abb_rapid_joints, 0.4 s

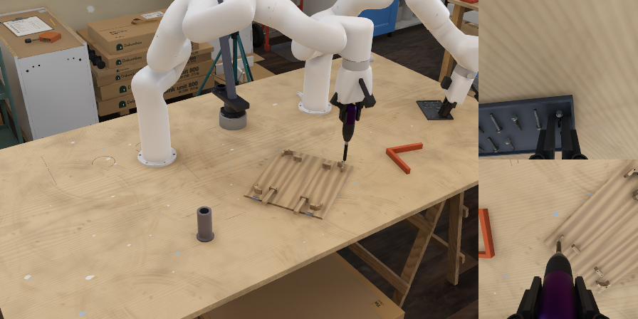R joints 34 28 20 84 -9 70 68, 454 128 211, 0 1 -100, -23 -97 -1, 35. L joints -10 36 -43 111 28 60 -16, 377 683 32, -15 -20 -97, 79 -61 0, 7. Camera 1516 -924 983, -71 45 -54, 53 85 0
T_ROB_R: MoveAbsJ [33.6,28.2,20.2,83.6,-9.5,69.6,68.0], vmax, fine, tool0;
T_ROB_R: g_MoveTo 34.9;
T_ROB_L: MoveAbsJ [-10.3,36.4,-42.6,110.7,28.4,60.3,-16.4], vmax, fine, tool0;
T_ROB_L: g_MoveTo 6.6;

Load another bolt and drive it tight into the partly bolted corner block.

T_ROB_R: MoveAbsJ [33.6,28.1,20.3,83.5,-9.5,69.7,68.0], vmax, fine, tool0;
T_ROB_R: g_MoveTo 0.5;
T_ROB_L: MoveAbsJ [-10.2,36.7,-42.4,110.7,28.5,60.2,-16.4], vmax, fine, tool0;
T_ROB_L: g_MoveTo 9.0;
